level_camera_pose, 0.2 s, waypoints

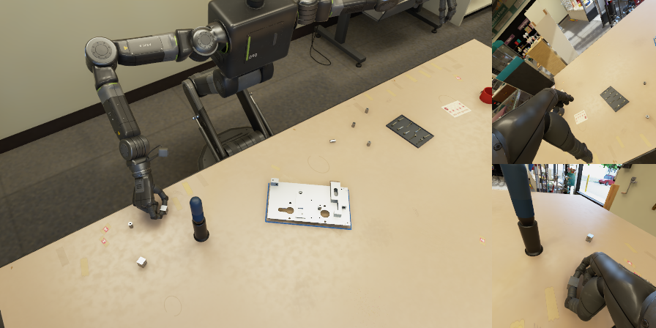R -261 1049 680, 44 89 -8, -18 0 -98, 6, tips 18 32 107, 18 60 109, 7 45 63, -10 43 56, -22 42 51. L 621 689 1244, 0 100 0, -54 0 84, 96, tips 15 12 123, 21 -106 124, 4 -106 125, -13 -107 122, -28 -104 102. Base. Camera 1057, 0 77 64, 100 0 0
R435762420544589492482500402006t500500500i500500500m500500500r500500500l500500500 L655672561500600500446500584096t500500500i500500500m500500500r500500500l500500500 B500500500

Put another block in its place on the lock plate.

R435758420543590493484500401000t500506497i501491495r500500499l501499501
